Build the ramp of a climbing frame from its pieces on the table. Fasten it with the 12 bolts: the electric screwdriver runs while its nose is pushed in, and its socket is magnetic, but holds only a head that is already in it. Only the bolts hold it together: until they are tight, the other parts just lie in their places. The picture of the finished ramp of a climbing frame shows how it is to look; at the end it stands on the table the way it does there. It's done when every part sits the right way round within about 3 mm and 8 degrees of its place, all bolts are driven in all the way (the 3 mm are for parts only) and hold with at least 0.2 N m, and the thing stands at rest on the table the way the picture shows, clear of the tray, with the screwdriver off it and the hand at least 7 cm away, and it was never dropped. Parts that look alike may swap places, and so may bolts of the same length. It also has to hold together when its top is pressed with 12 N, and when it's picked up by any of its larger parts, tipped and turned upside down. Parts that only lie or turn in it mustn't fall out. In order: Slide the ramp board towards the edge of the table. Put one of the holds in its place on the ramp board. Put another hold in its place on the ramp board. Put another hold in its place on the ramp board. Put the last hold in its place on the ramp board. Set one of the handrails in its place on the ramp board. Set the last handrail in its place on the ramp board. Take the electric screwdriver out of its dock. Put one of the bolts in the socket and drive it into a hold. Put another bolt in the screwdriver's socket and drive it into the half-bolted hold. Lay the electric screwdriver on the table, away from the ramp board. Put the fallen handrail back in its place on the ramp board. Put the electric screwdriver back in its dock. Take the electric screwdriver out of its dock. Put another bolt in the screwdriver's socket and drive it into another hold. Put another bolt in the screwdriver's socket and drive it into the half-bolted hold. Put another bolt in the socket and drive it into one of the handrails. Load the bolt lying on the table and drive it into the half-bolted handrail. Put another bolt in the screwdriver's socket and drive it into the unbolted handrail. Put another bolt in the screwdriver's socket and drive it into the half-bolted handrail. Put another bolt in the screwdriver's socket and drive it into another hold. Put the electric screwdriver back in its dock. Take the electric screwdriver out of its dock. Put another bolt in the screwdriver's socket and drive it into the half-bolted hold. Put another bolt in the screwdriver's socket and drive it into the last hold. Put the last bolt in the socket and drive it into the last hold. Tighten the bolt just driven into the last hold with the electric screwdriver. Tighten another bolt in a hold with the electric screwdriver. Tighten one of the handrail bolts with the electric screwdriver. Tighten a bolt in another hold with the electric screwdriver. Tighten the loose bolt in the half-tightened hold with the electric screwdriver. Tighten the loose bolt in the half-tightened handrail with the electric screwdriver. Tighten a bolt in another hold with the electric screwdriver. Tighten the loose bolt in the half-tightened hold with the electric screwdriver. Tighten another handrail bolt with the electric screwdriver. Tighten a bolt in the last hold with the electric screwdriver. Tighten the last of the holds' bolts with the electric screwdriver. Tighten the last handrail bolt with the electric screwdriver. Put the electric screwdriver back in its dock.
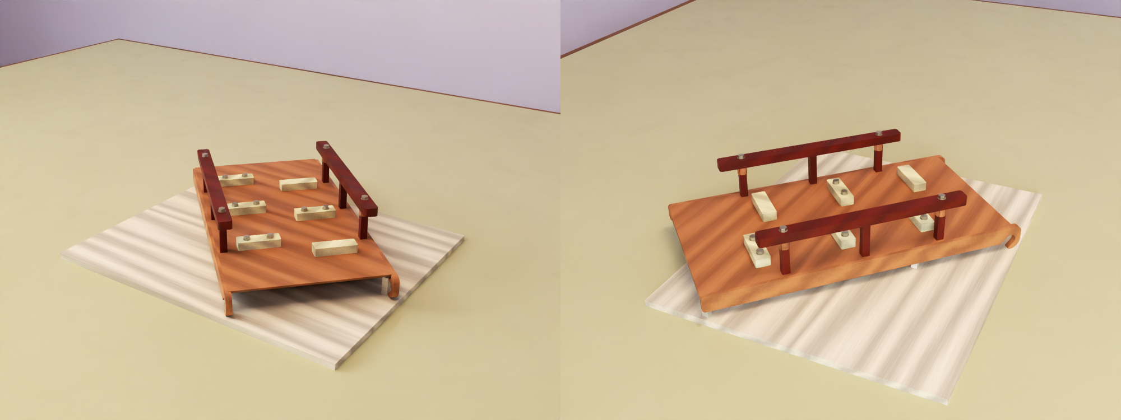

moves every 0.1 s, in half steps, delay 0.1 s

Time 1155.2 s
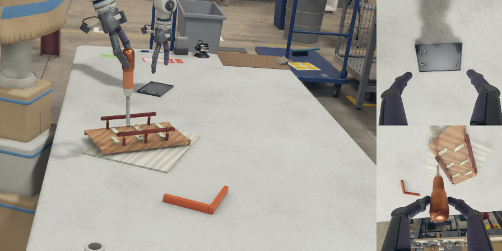C521 R469612662543590497513497599029t500476645i500522646e400541628 L488657818500600500532500595114t500566646i500435647e456567855

R487502505
R491502504
R494502501
R496500501
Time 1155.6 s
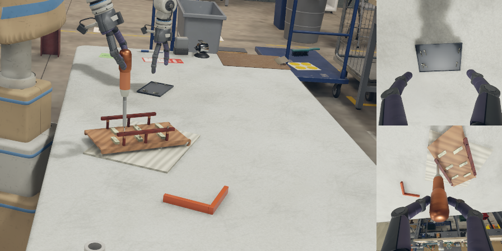C521 R466613663543590498513497599029t500476645i500522646e400541627 L488657818500600500532500595114t500566646i500435647e456567855

R496500501
R498500500
R498500500
hold
